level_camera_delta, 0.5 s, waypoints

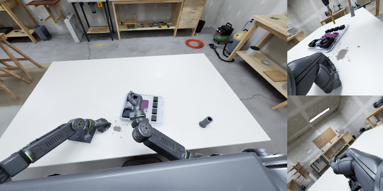R -80 425 312, -77 8 63, 63 -4 77, 0, tips 30 55 86, 17 32 56, 5 30 58, -7 25 57, -18 24 55. L -246 696 221, 17 97 -17, -72 0 -70, 1, tips 15 -29 90, 15 -50 91, 6 -36 62, -8 -34 55, -18 -33 50. Base. Head -6 54. Camera 1452, 0 81 59, 100 0 0

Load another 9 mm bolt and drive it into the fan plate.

R500500500500500500500t499502499i499506491m500508485r499510486l498511484 L500502501500500500499t501495499i501505499m500500494r500500496l501500496 B500500500 E500500
